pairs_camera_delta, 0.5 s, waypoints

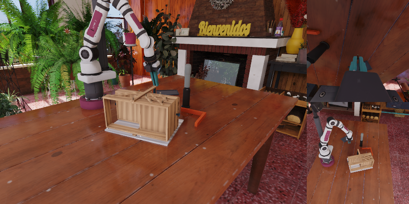R 14 -105 1040, 19 77 61, -85 -18 49, 6. Camera 395, -1 -93 -36

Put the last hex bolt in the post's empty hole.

position x=-38 y=+0 z=-153 rotation rx=+23.2 ry=+19.2 rz=-12.4 grip=-6
